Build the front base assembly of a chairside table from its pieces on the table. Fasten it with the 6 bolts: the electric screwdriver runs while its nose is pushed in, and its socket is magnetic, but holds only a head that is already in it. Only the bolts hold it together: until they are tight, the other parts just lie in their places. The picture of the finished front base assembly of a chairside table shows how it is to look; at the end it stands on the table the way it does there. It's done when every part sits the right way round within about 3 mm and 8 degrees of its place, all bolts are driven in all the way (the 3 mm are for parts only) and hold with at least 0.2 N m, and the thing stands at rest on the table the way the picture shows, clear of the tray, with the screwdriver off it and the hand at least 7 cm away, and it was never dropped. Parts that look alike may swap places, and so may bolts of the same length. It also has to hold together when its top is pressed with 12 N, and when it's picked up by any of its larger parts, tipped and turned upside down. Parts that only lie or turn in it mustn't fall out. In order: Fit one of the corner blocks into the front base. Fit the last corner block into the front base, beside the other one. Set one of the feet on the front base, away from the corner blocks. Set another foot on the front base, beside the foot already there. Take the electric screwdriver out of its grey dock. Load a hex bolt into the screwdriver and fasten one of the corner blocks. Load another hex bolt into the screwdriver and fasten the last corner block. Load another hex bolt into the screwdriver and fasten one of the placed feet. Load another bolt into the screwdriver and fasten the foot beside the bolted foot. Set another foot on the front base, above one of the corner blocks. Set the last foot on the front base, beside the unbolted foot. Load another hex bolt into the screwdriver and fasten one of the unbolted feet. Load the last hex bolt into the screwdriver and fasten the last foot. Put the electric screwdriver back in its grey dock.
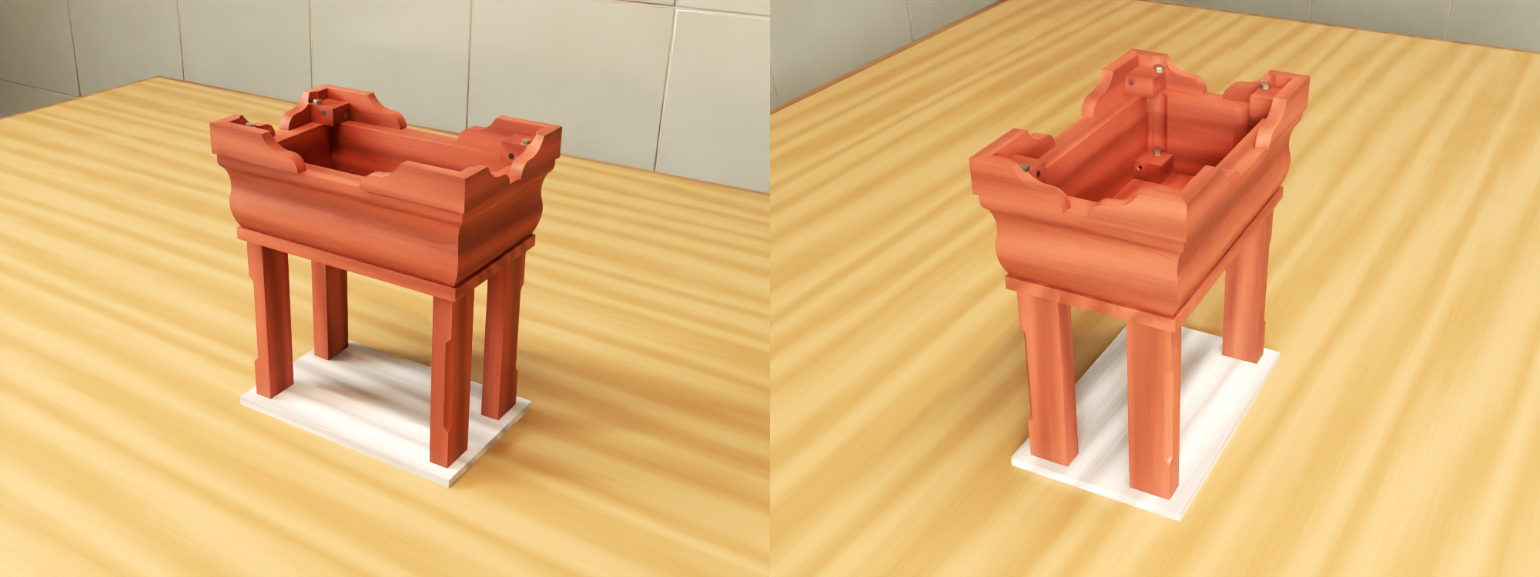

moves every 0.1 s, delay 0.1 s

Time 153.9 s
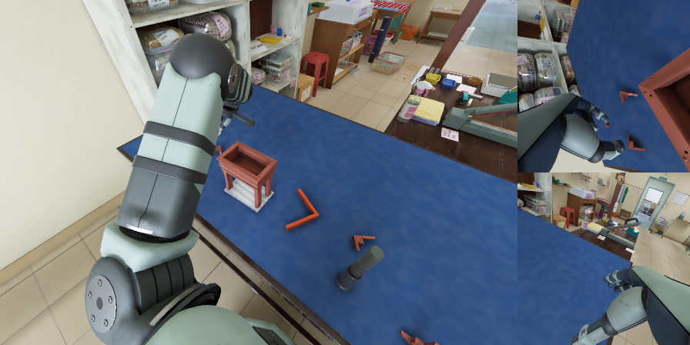C548 R671591244460586531562500578081t513490603i518589604m503589605r489590602e610544191 L461614402447583486491478403020t513483605i513438606m506463563r492466556e479531323 E539548

L478505522515518509500
L477505523514516509500
L478504522512513508500e491512511
L482503517508508505500
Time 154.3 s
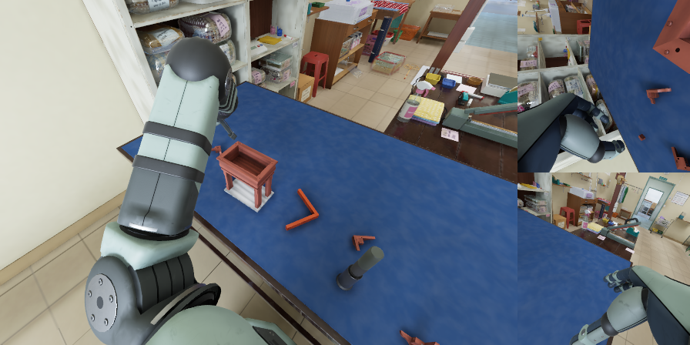C548 R671591244460586531562500578081t513490603i518589604m503589605r489590602e610544191 L451616413436574518468495405020t513483605i513438606m506463563r492466556e477533325 E539548

L487501512504504503500
L493499505
hold
hold
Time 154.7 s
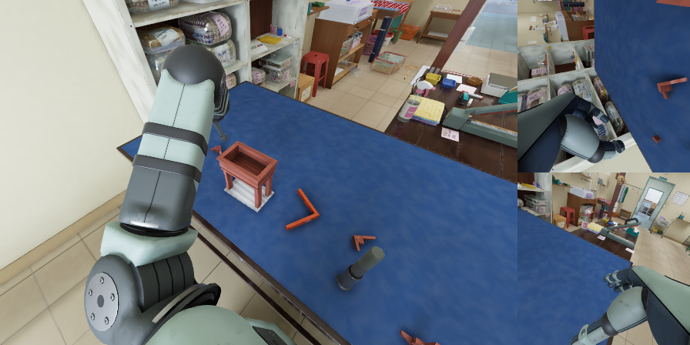C548 R671591244461586531562500578081t513490603i518589604m503589605r489590602e611544191 L447616417434570525463498407020t513483605i513438606m506463563r492466556e474535328 E539548

L499500499
hold
hold
L499500500 B500507500
B500519501
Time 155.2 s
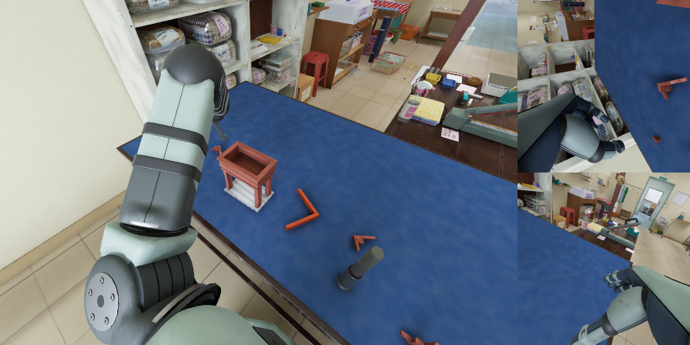C548 R671591244460586531562500578081t513490603i518589604m503589605r489590602e610544191 L447616417434570525463498407020t513483605i513438606m506463563r492466556e474535328 E539548

B500533501
B500544501
B500553501
B500558502
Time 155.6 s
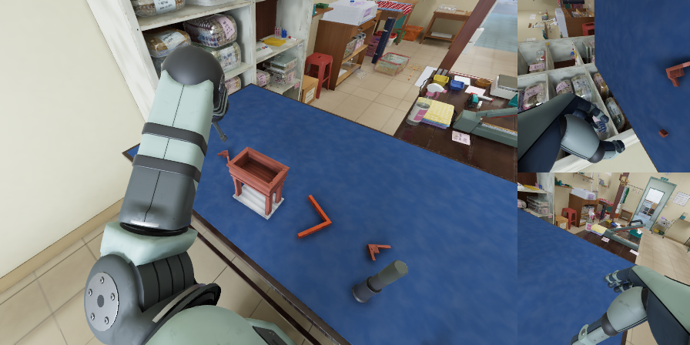C548 R671591245460586531562500578081t513490603i518589604m503589605r489590602e612544190 L446616418434571525463498407020t513483605i513438606m506463563r492466556e475536327 E539548

B500558502
B500554502
B500546501
B501536501
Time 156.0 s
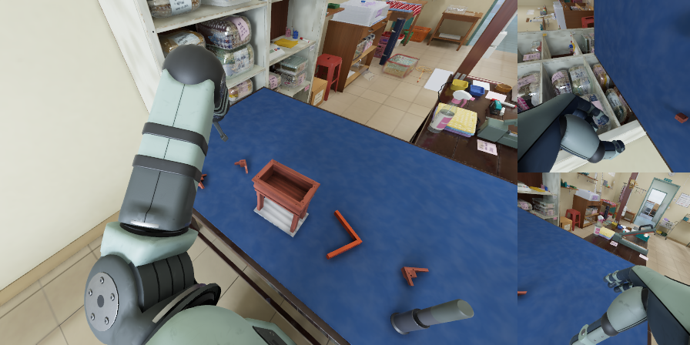C548 R672590244461587531562500578081t513490603i518589604m503589605r489590602e613544189 L447616417434571525463498407020t513483605i513438606m506463563r492466556e477535326 E539548

B501523501
B500510500
hold
hold
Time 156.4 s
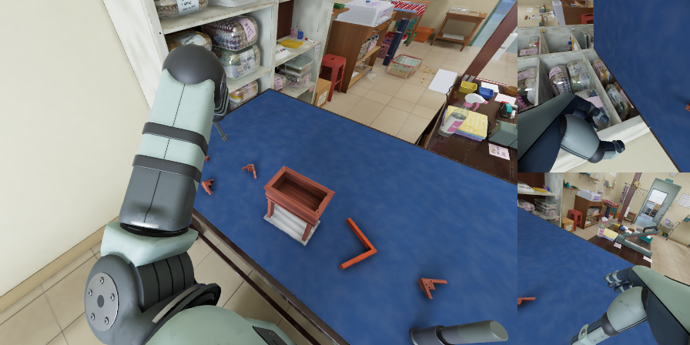C548 R672590243461587531562501578081t513490603i518589604m503589605r489590602e612545190 L448616417434571525463498407020t513483605i513438606m506463563r492466556e475535327 E539548

hold
hold
hold
hold
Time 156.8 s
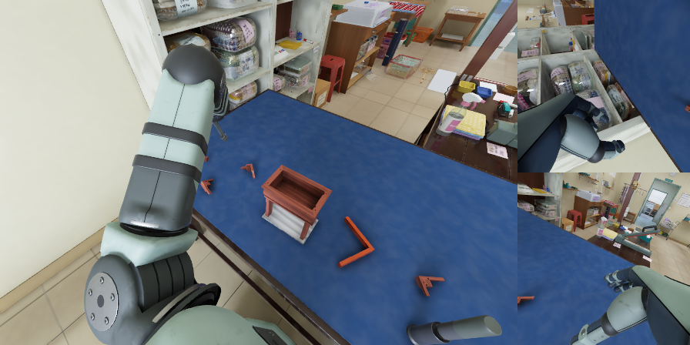C548 R671591244460586531562500578081t513490603i518589604m503589605r489590602e610544191 L447616417434571525463498407020t513483605i513438606m506463563r492466556e474536328 E539548

hold
hold
hold
hold
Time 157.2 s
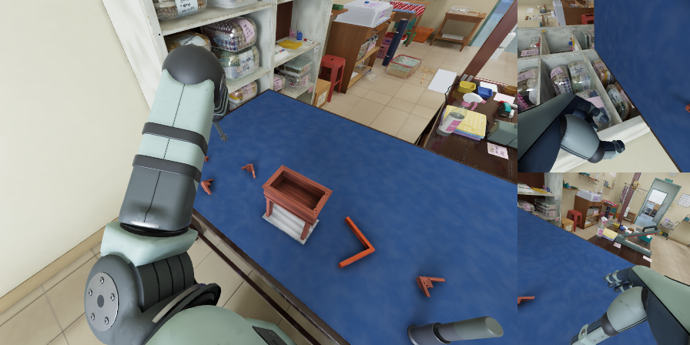C548 R671591244460586531562500578081t513490603i518589604m503589605r489590602e610544191 L447616417434571525463498407020t513483605i513438606m506463563r492466556e474536328 E539548

hold
hold
hold
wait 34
L499505499
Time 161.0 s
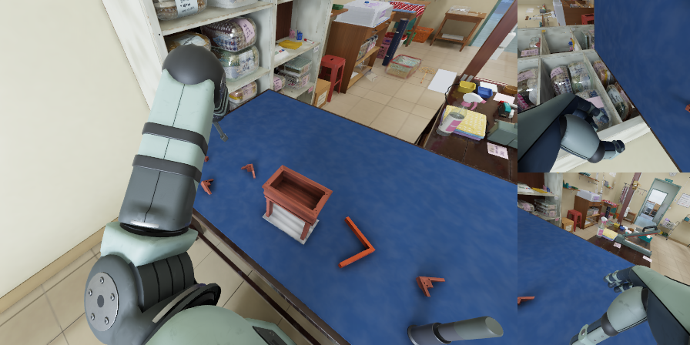C548 R671591244460586531562500578081t513490603i518589604m503589605r489590602e610544191 L447616417434571525463498407020t513483605i513438606m506463563r492466556e474535328 E539548

L500511499
L501518499
L502525499
L503533499
